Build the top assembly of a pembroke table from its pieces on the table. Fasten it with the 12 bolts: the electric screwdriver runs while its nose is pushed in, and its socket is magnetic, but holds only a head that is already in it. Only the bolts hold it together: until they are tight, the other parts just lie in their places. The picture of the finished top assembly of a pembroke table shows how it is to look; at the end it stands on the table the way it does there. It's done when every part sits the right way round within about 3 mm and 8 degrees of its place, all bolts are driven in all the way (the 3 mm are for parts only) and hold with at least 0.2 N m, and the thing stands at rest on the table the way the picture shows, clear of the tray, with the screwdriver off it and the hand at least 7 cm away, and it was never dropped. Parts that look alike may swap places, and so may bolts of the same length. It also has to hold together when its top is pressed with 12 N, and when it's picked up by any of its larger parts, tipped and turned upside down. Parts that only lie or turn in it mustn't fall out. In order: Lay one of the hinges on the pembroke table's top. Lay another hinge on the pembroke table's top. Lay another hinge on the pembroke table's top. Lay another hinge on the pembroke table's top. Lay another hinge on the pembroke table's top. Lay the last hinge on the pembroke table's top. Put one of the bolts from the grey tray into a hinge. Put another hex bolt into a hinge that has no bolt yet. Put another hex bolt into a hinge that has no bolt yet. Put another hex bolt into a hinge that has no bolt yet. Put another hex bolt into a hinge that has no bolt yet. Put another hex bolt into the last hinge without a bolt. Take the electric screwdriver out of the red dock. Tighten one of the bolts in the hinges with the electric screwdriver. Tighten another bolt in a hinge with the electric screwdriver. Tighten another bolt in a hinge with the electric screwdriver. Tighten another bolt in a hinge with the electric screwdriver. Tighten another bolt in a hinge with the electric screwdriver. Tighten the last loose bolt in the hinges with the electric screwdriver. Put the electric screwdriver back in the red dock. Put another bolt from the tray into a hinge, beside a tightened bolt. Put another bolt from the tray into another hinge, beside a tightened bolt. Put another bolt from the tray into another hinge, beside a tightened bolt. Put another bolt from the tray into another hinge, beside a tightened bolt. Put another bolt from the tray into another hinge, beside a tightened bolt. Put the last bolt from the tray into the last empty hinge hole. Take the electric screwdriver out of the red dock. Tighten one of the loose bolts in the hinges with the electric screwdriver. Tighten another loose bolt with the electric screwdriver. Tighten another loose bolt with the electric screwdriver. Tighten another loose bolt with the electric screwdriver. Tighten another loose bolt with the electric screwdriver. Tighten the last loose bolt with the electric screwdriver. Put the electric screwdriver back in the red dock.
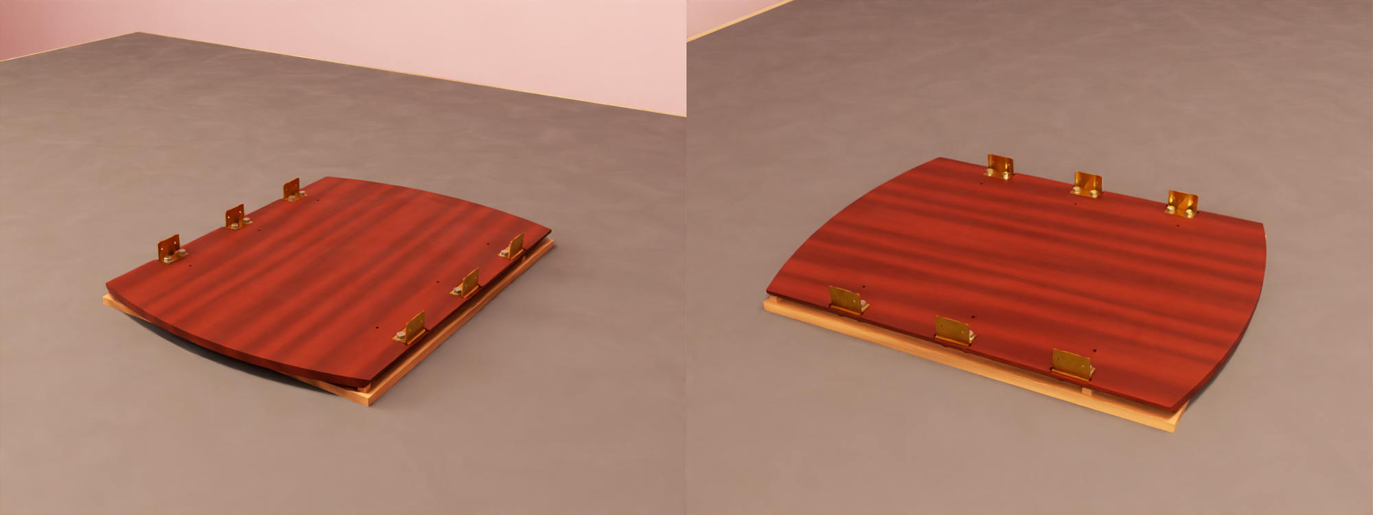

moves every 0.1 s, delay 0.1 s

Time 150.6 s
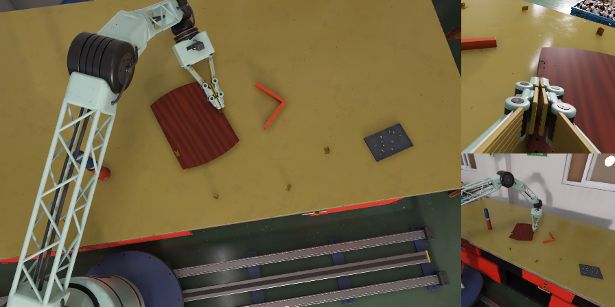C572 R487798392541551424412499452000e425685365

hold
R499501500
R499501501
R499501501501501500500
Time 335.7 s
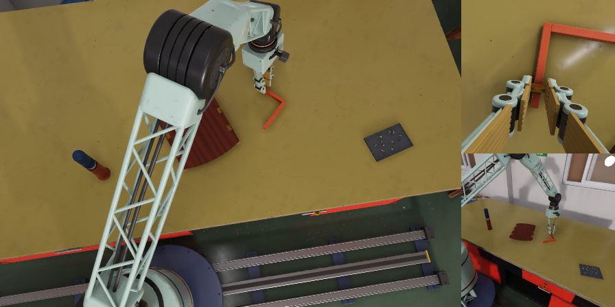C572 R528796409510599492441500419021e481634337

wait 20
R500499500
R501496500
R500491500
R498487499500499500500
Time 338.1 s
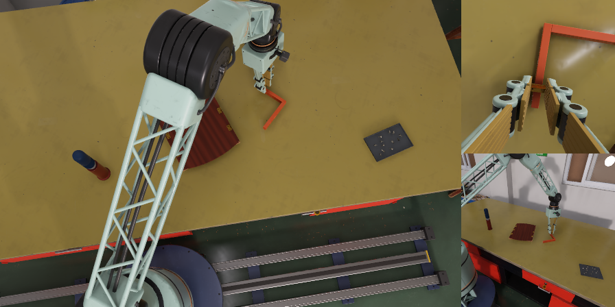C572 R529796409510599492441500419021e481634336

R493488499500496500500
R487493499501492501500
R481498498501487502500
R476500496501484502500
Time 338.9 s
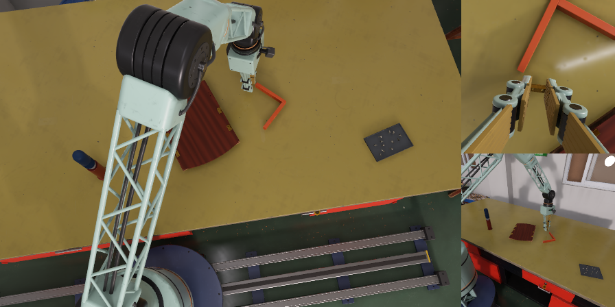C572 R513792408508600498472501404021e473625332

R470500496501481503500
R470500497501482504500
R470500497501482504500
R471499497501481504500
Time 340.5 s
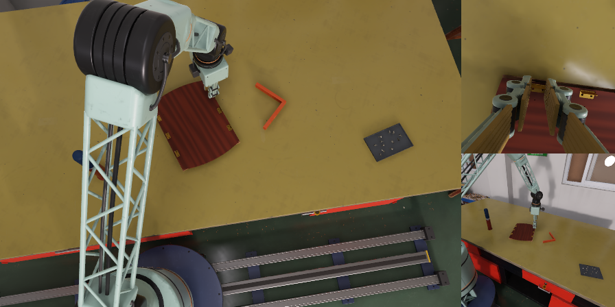C572 R480796405497600505545506411021e460619331

hold
hold
hold
hold
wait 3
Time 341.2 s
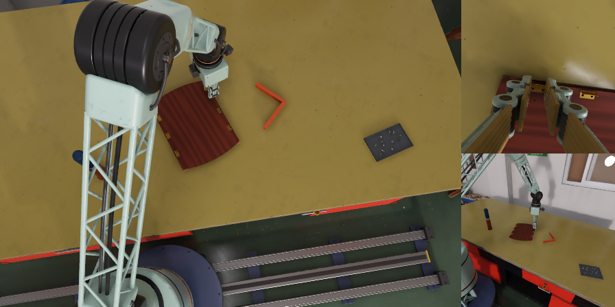C572 R480797405497600506544506411021e460619331

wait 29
R500501500
R500502500
R500503500
hold
R500501500
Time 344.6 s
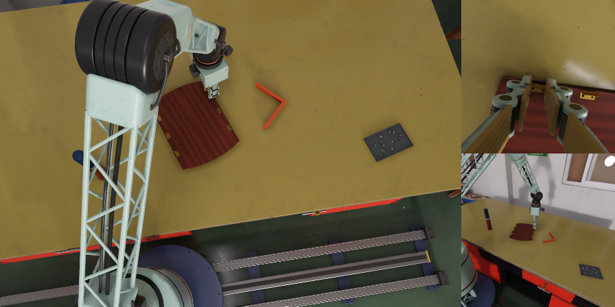C572 R480798405497600505545506411021e460620332

R500501500
hold
R500501499
hold
R500501498
R500501499
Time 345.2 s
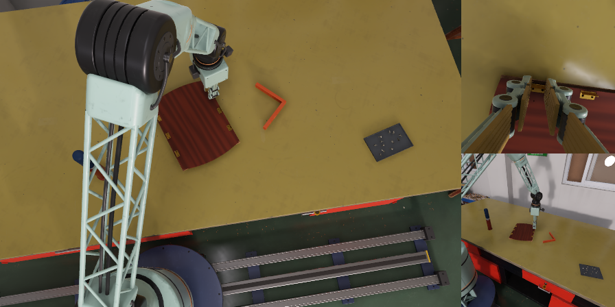C572 R480798405497600506545506411021e460620332

R500501499499500499500
R499501500497500498500
R499501500496499498500
R499501501496499498500
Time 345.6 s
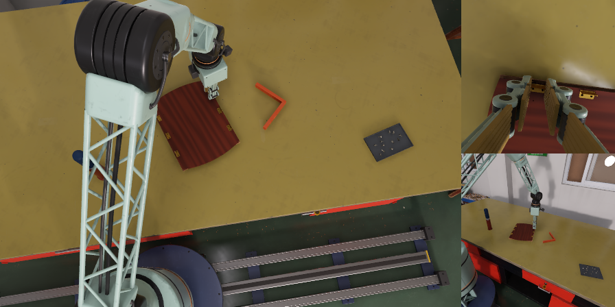C572 R480798404499600503545503411021e459620332

R499501501497498498500
R499501500498498499500
R500501500
R500501500500500500500
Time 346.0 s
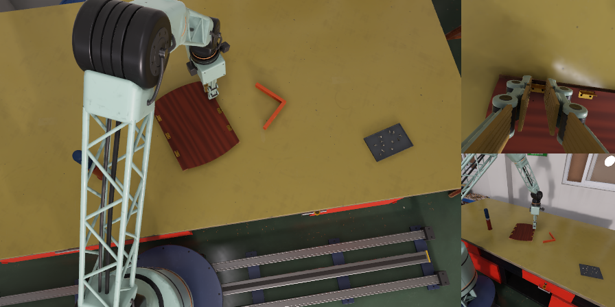C572 R479798405501600499547498412021e458622335

hold
hold
hold
hold
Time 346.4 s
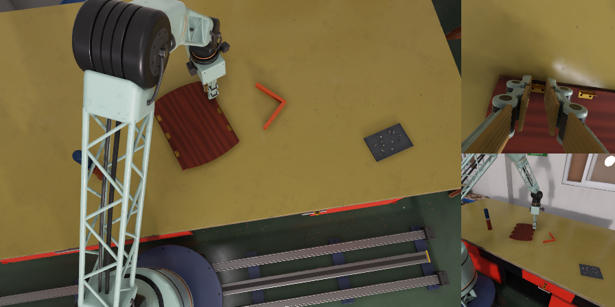C572 R479798405501600499547498412021e458622335

hold
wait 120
R500501500500500500515
hold
hold
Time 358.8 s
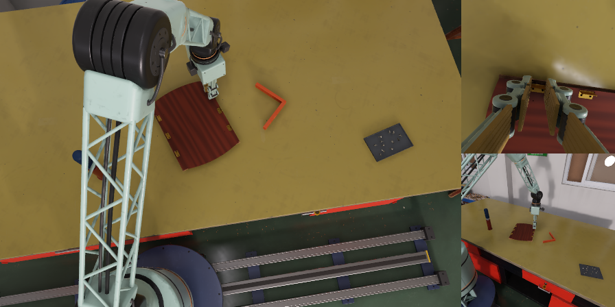C572 R479798405501600499547498412021e458622335

hold
R500499500
R500496500
R500491500
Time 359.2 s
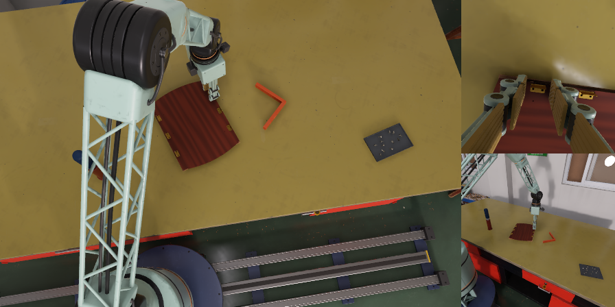C572 R479798405501600499547498412036e458622334

R501485500
R505482499500500499500
R514487495500501496500
R524494491501502494474
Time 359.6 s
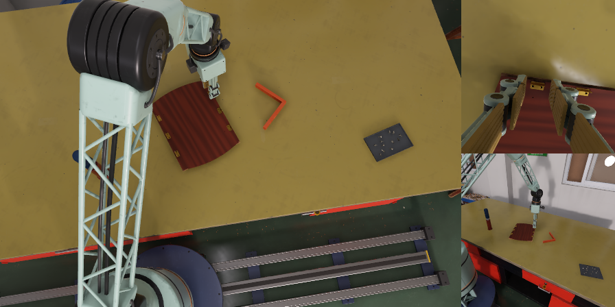C572 R481792404502600499546498411036e457618331

R536499486502503491500
R545499482503504488500
R549500481503504486500
R551500481503504485500
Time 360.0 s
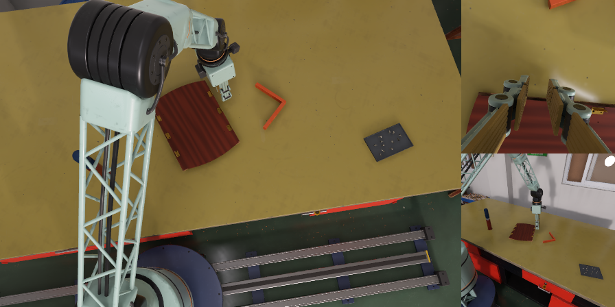C572 R497791398514599502542496409014e461615326

R550501482503504485500
R549501483503504485500
R548501484503504485500
R547501484502504485500
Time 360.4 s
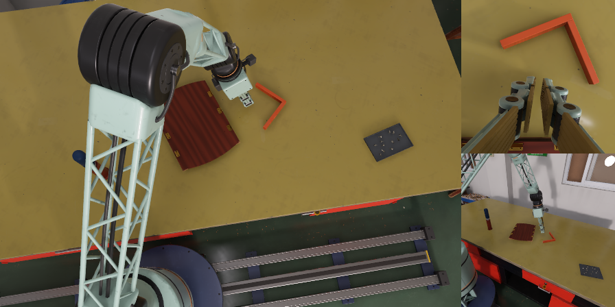C572 R517792391532595506536494407010e466615324

R546500484503504485500
R546501483503504486500
R548501483503505485500
R550502484503505485500
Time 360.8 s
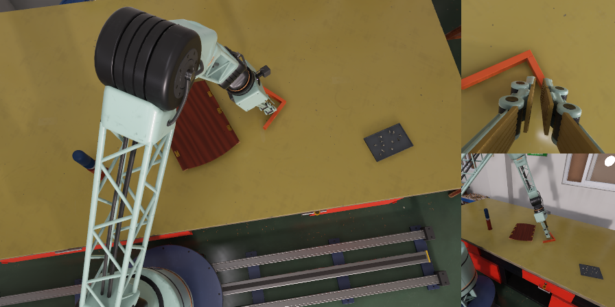C572 R534792384546589507530492405010e470616323

R551502484503504484500
R552502482503504484500
R551504482503505484500
R551503483503505484500
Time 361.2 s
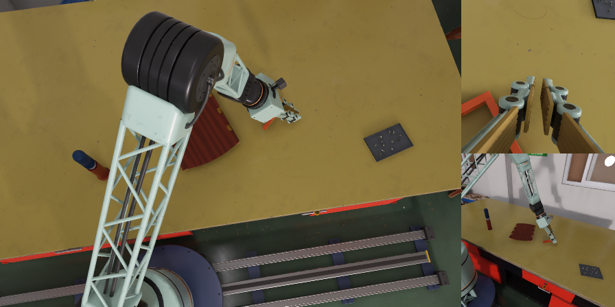C572 R555793377562578508523491403010e479621325

R550502484503504484500
R551501484504504484500
R551502483504505485500
R550502481504505485500
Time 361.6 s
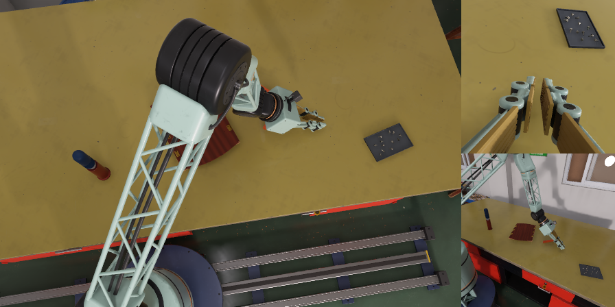C572 R576794370576565507515492401010e490629328

R550503481503504484500
R552503482503504484500
R552504483503504484500
R551503482504504484500
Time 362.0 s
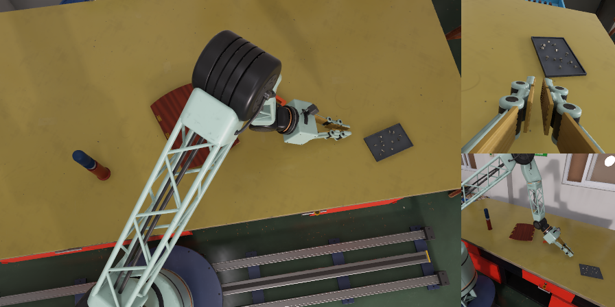C572 R597795362587549504508495400010e503641329

R547502483503504485500
R542502484503503487500
R531504489502502490500
R518508493501501493500
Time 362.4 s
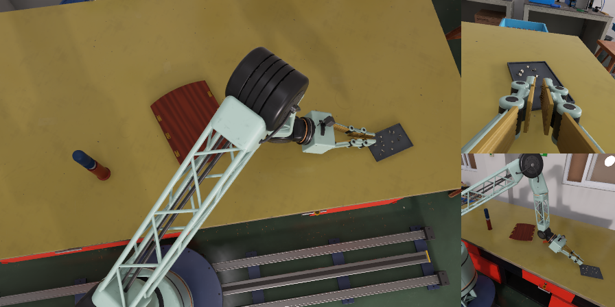C572 R617796355594533501502498400010e516654330

R507509498501501496500
R502507500
R500504501500500499500
hold
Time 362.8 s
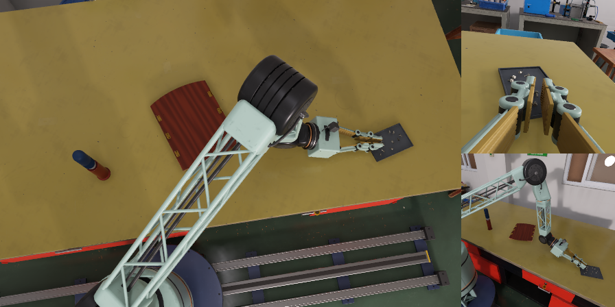C572 R622799353596528500500500400010e521662331

hold
hold
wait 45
R500502499500499500500
R500505499500498500500
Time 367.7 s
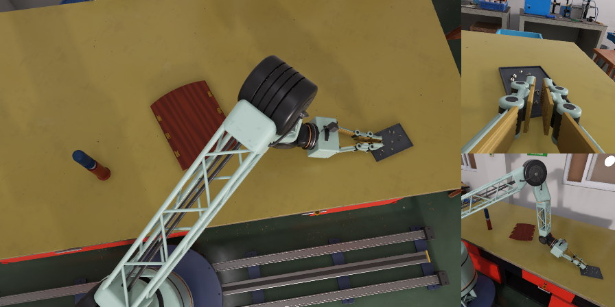C572 R622799353596527500500500400010e521662331

R500506499
R500505500
R500504500
R500504500500500500490
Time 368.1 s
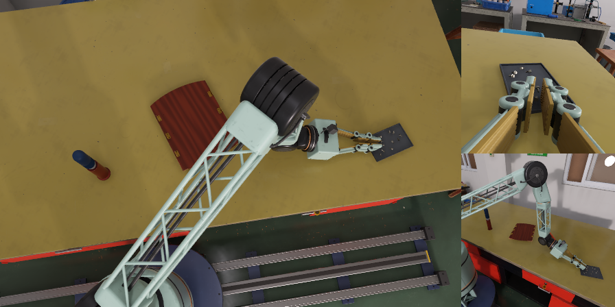C572 R622801353596527502502500400010e522663331

hold
hold
hold
hold
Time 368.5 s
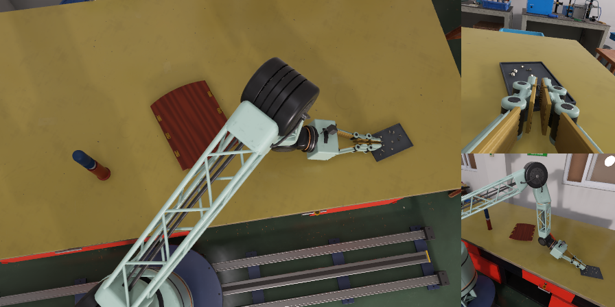C572 R622802353596527502502500400006e522664331

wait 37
R499498500
R499495500
R498491500
R497489500499500501500
R489491500496501502500
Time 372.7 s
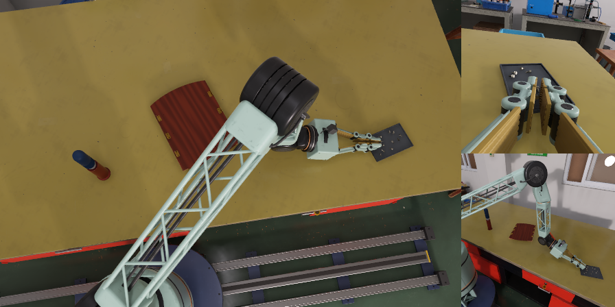C572 R621801353596527502502500400006e522663331

R479495501493502504500
R466497502491504506500
R457496502489505508500
R451497502488505510500
